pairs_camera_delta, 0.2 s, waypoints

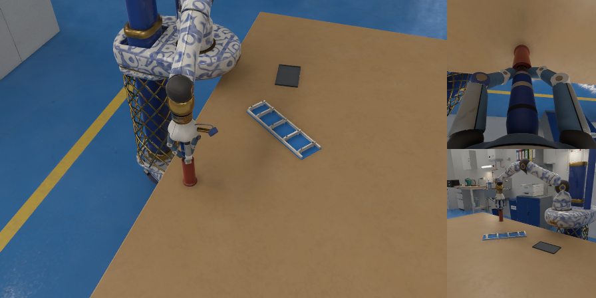R -117 17 1304, 0 70 71, -68 52 -52, 21, tips 0 -20 145, 18 11 146, -13 7 146. Base. Camera 1056, -1 -71 -71

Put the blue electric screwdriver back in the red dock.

position x=+0 y=+2 z=+1 rotation rx=+0.0 ry=+0.0 rz=-0.1 grip=+1 thumb thumb_x=-1 thumb_y=+28 thumb_z=-17 index index_x=-37 index_y=-24 index_z=-34 middle middle_x=+33 middle_y=-18 middle_z=-27 | base forward=+0 left=+0 turn_left=+0.0
